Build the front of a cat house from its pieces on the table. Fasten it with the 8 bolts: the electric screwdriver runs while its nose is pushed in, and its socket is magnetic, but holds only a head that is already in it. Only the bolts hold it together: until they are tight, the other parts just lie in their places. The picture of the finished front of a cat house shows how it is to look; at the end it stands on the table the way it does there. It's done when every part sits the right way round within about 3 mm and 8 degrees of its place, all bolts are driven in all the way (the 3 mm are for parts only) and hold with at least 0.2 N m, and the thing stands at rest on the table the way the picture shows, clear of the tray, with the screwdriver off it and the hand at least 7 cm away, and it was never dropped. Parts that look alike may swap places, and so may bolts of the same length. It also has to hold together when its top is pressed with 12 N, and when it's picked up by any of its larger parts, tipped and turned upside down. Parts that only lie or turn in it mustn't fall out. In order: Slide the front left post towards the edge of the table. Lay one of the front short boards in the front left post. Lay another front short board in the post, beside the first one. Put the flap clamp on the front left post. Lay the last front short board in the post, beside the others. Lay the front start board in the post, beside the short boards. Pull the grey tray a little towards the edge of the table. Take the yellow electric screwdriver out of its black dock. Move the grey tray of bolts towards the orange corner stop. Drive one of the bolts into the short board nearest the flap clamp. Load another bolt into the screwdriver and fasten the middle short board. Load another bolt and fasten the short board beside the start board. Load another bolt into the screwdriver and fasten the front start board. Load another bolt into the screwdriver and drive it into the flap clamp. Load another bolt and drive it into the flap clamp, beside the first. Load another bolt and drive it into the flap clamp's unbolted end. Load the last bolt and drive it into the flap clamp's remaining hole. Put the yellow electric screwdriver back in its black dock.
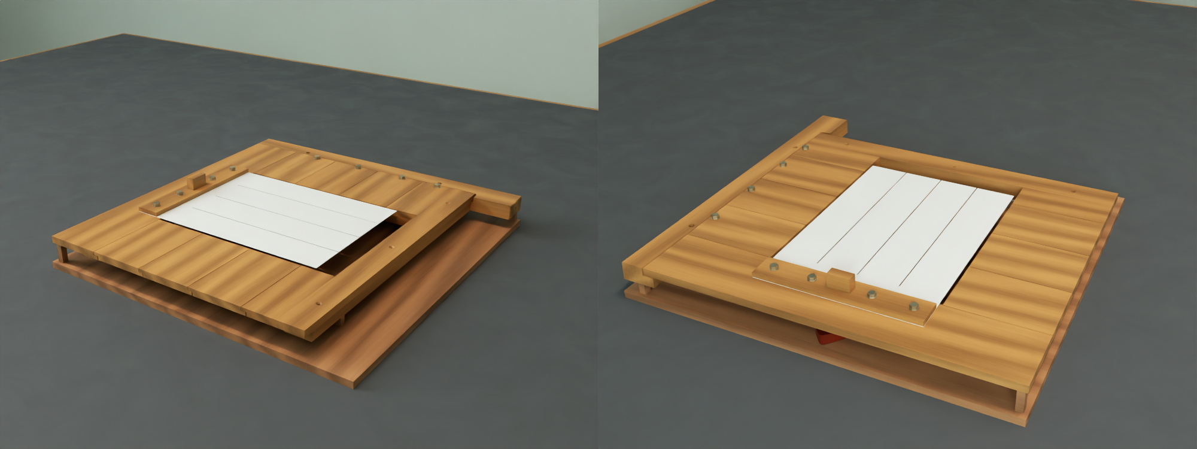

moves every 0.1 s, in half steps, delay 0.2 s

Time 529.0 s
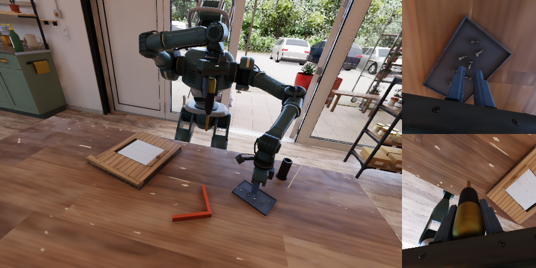C531 R512559424501600499411500453036e448523458 L561634373501600497534502594015e602558435

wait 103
L500502500500494500495
L501504503500482500500
L501508503500470500500
L501510503500464500500
L501510503500464500500
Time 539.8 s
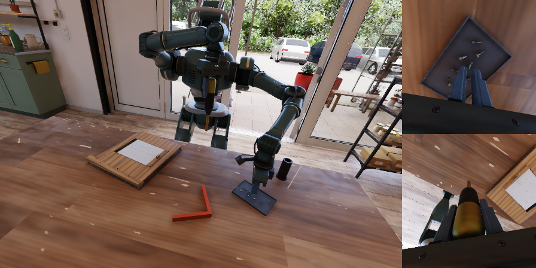C531 R512559424501600499411500453036e448523458 L561635373501600497526502597010e602558435

L501510503500466500500e500498500
L502510501499474502500
L502510501
L502510501500496500500
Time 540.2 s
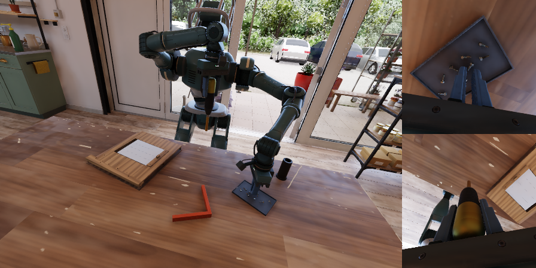C531 R511559424501600499411500454036e448523458 L562637374502600498501502600010e602559435

hold
hold
hold
L500500500500500500497
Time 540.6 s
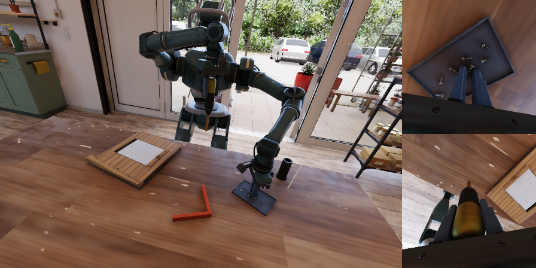C531 R512559424501600499411500453036e448523459 L563639374502600498498502600010e602560435

L500500500500500500504
hold
hold
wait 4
L498500499
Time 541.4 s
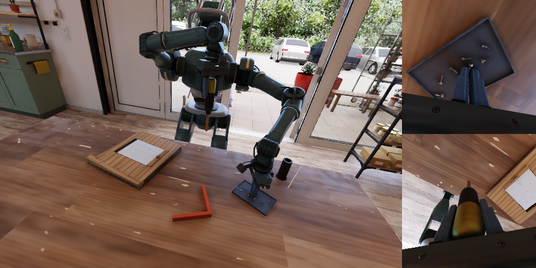C531 R512559424501600499411500453036e448523459 L563639374502600498498502600004e602560435

L494500499
L491502500
L494504499
L497504501
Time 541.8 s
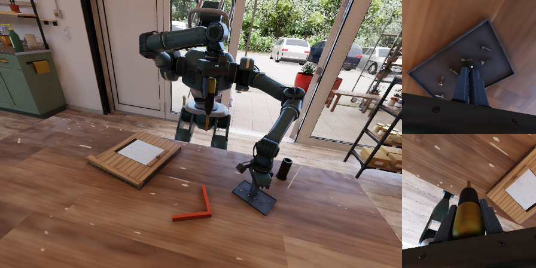C531 R512559424501600499411500453036e448523459 L562639373502600498498502600004e602560435

hold
L497504501500500500495
hold
hold
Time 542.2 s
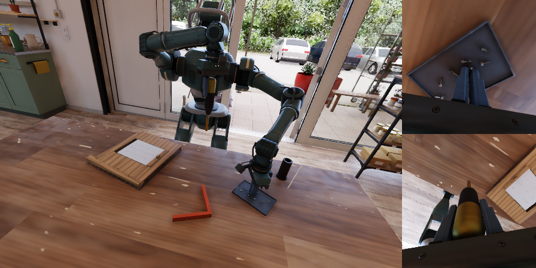C531 R512559424501600499411500453036e448523459 L562639373502600498498502600004e601560434

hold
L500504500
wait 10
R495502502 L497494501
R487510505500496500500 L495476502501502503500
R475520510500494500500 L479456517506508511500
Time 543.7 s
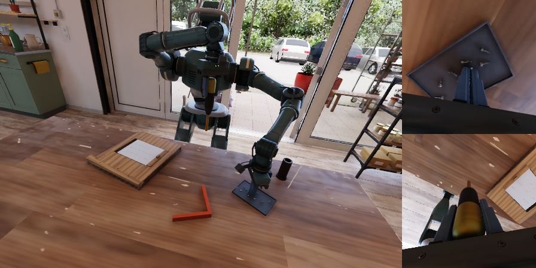C531 R512559424501600499411500453036e448523459 L561639373502600498497502600001e601560434

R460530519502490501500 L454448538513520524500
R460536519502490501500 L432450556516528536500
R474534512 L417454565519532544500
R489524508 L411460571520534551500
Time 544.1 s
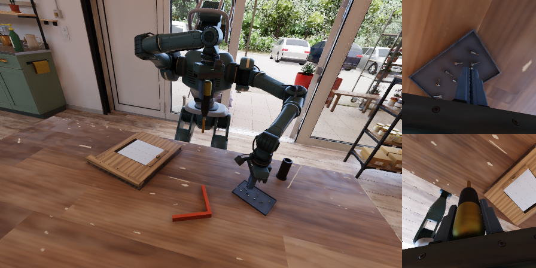C531 R507563426501600499414500450036e442526459 L556632377493600502504498600002e604558435

L412470576519534558500
L415478577517532563500e516536514
R500498500 L415482577514532569500
L415480577513528572500
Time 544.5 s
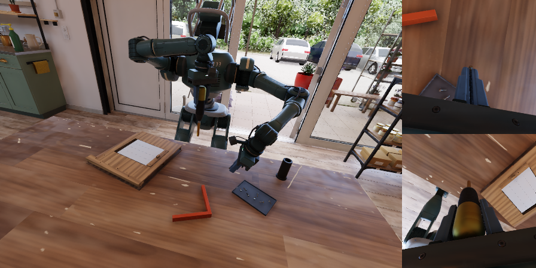C531 R503569428501600500415500448036e437529459 L538624391462590520530492595002e608561438

L417478574510524573500
L418474572507520574500
R500496500 L419476570505518573500
L428480564505512564500
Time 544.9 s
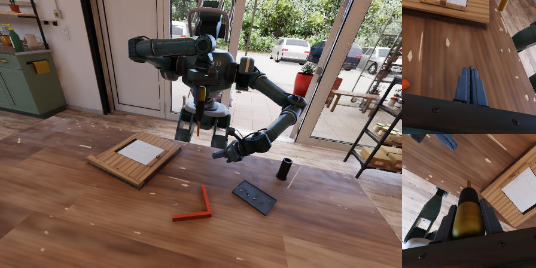C531 R503569428501600500415501448036e437528459 L520620407429560538551505586001e609572441

L446486550502508552500
L466492530500504533500e487534509
L485496513
L497498501501500503500
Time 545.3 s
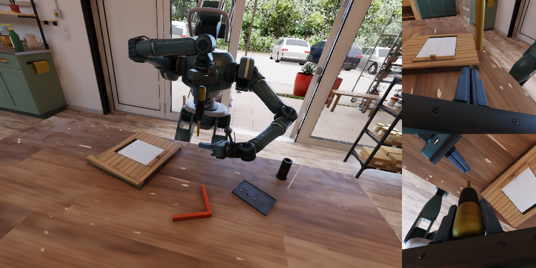C531 R503569428501600500415501448036e437528459 L506616420415523547552527581001e606586445

hold
hold
hold
R500498500
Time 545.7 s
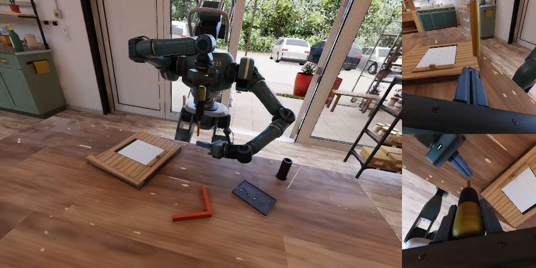C531 R503569428501600500415501448036e437528459 L504615421414517547550530581001e605588445

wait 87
R501500494
R503506479
R504512473
R503512484
R502510496
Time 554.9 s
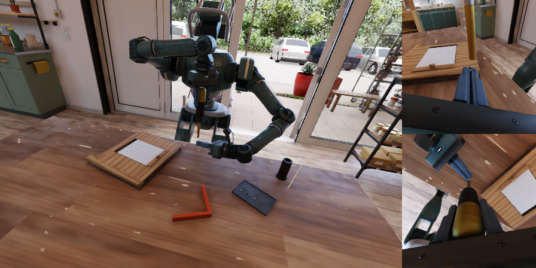C531 R503570425501600500415501448036e438529458 L504615421414517547550530581001e605588445

R501508503 L499500502
R501506503
R503504504 L500498500
R502502505
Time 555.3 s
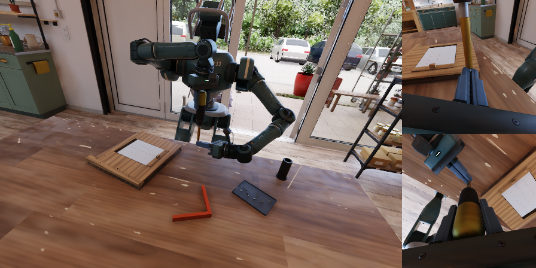C531 R504572424501600500415500448036e439530458 L504616421414517547550530581001e605588445

R504502506
L499496502505500498500
R503502504501498498500 L498496504515500492500
L500496504521500488500
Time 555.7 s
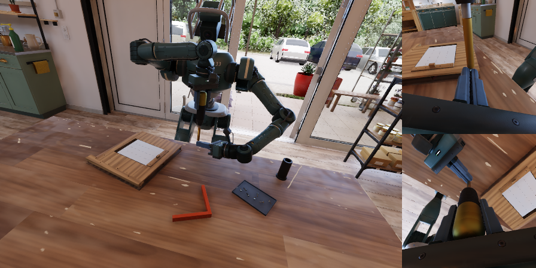C531 R504573425500600499415500448036e438530458 L504616421414517548551529581001e605588445

L501496503525500485500
R500500500 L501496503526500486500
L501496503525500485500
R498502499501482498500 L501498503519500489500
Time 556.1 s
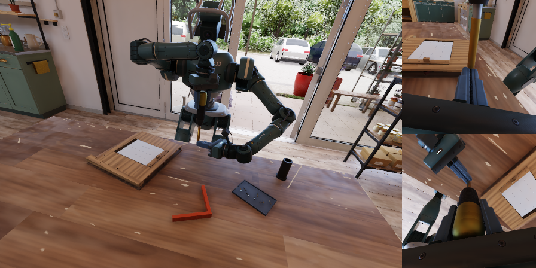C531 R504573425500600499415500447036e439530458 L504616422416518550553512584001e604587444

R499504497501444498500
R499504497501412498500
R499502497501396498500 L500496500502500501500
R501502498500394500500
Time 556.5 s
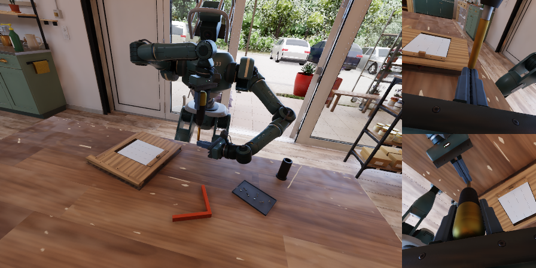C531 R504573424501600500432501427036e438531457 L504617422417519552553499585001e604586444

R501502498500390500500
R501504498500408500500
R500504500501452498500
R500502500499504497500
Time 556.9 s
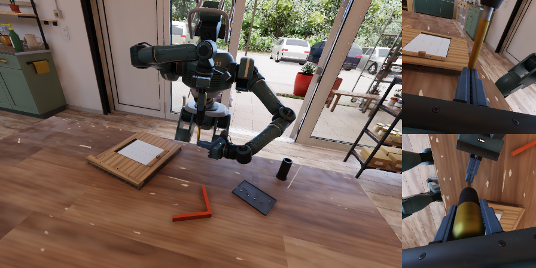C531 R505573424500600501501501400036e439534456 L504617422417518552553499585001e604586444

R499502502498556499500
R499502502500572500500
R500502500500546500500
hold
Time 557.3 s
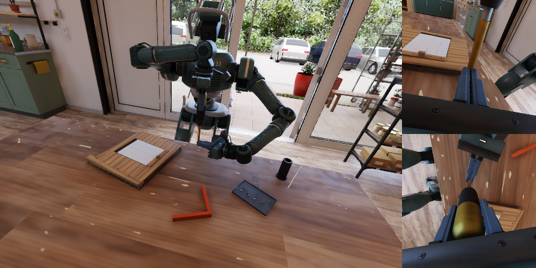C531 R505573424500600501488501401036e439535456 L504617422417518552553499585001e604586444

R500502500
hold
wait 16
R500502500500504500500
R500502500500520500500
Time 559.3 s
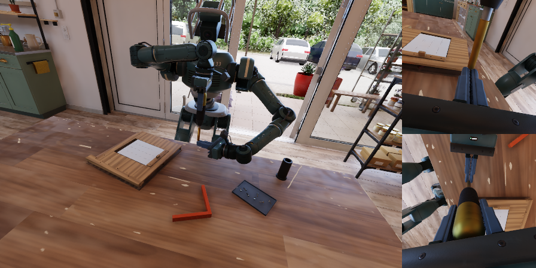C531 R504573424501600501476501403036e439534456 L504617422417518552553499585001e604586443

R499502502500540500500
R499502502498558499500
R499502502498570499500
R500502500500578500500
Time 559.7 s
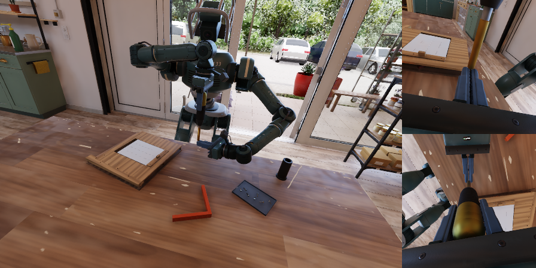C531 R504573424501600501458501409036e439534457 L504617422417518552553499585001e604586443

R502502501500580500500
R502502501500576500500
R502500501500572500500
R500500500500562500500
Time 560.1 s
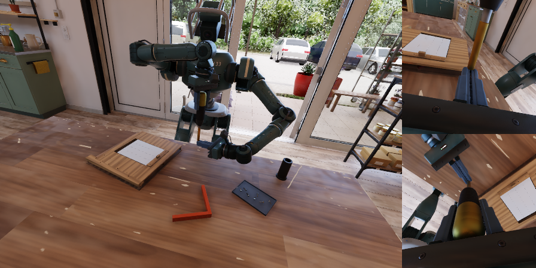C531 R504573425501600500417501445036e438532457 L504616422417518552553499585001e604586443

R502500501500546500500
R502500501500524500500
hold
R500500500
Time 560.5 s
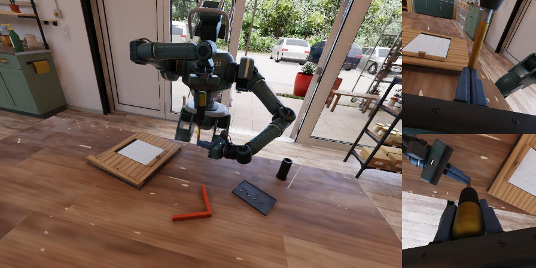C531 R504573425501600500402501482036e438530458 L504616422417518552553499585001e604586443

hold
hold
hold
hold
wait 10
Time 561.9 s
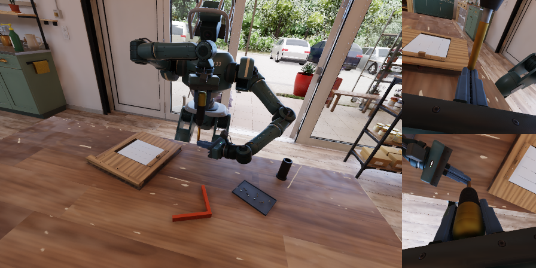C531 R504573425501600500402501482036e438530458 L504616422417518552553499585001e604586444

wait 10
L499500502500500500514
hold
hold
hold
L501502498
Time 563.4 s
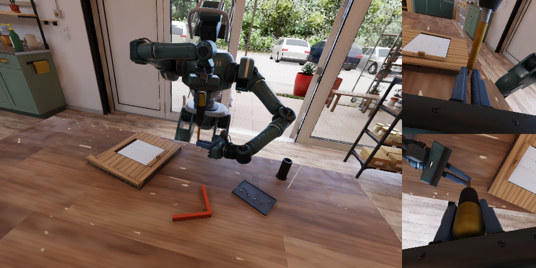C531 R504573425500600500402500482036e438530458 L504616422417518552553499585012e604586444

R486494502498498499500 L511502490503498495500
R466492502498492499500 L525500481508498488500
R442494488500480500500 L536504470521492470500
R423502471502466501500 L538508465535486450500
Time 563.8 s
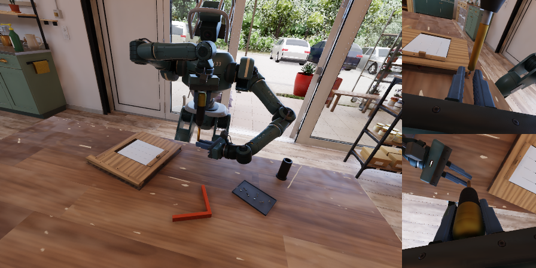C531 R503573425501600500402501482036e437530458 L505616422417519552553498585015e604585443

R409512453500458500500 L543512456545478433500e510442483
R406516447500456500500 L544512454548472425500
R407514448500454500500 L544512452546466425500
R410510451500454500500 L544512452546460426500
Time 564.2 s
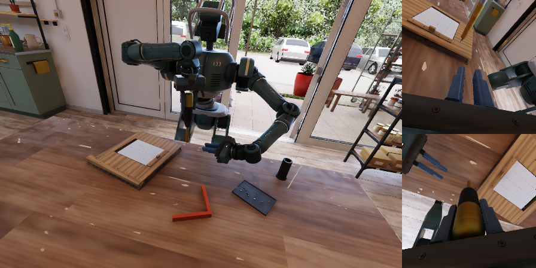C531 R488574419501600500408501461036e427533460 L513618414420534550538463585015e606577441

R410510451500454500500 L544512452543454427500
R413512450499454502500 L545512457541450431500
R410512447499454502500 L547512456539446432500
R410514447500454500500 L550512455535442435500e490448489
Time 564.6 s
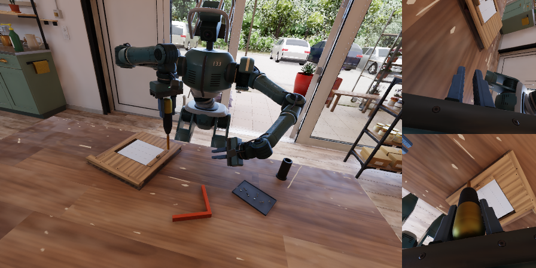C531 R469577408502600501425502434036e420537463 L524621405431557544486430570015e606566438

R407516450500454500500 L549512452531436435500
R408518452498454499500 L551512449527432438500
R416516454498456499500 L551512449525430441500
R427514457499462502500 L549510448522426444500
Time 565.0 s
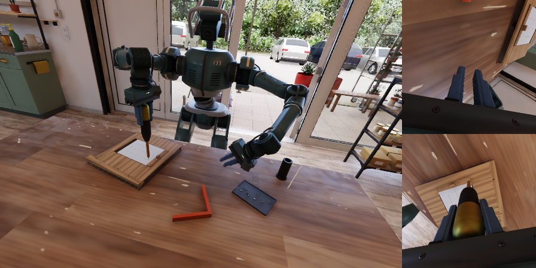C531 R451581397501600501451502413036e418539463 L535623397446576536431436533015e605556436

R451520468499472502500 L548514450517422446500
R475526482499486502500 L548516450510422450500
R493524492 L551518449509418453500
R499514497500498500500 L552518449505414456500e479494492
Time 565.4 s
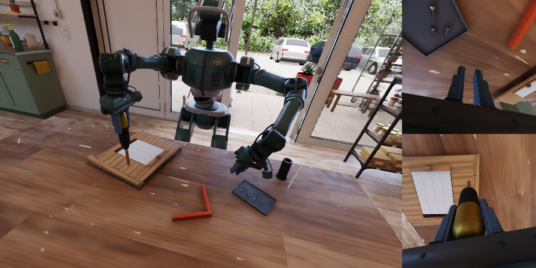C531 R435585389501600501475501403036e420542462 L546625388464590526407469479015e601549434

R500504500 L553524452503414461500
L553528452498412466500e487520494
Re497492501 L549528452494416471500
L545530455494422475500e482528492
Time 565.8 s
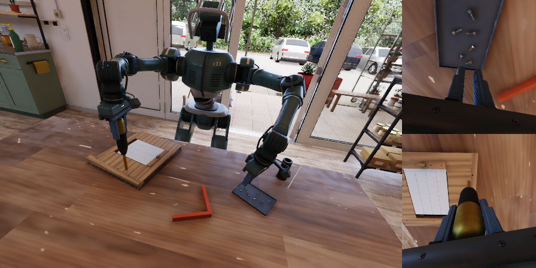C531 R434590388501600501478501403036e420545461 L556628379482597514432498427015e596547432

L535522463493438481500
L526520477495454487500
L513506486494476493500
L506502496497490496500
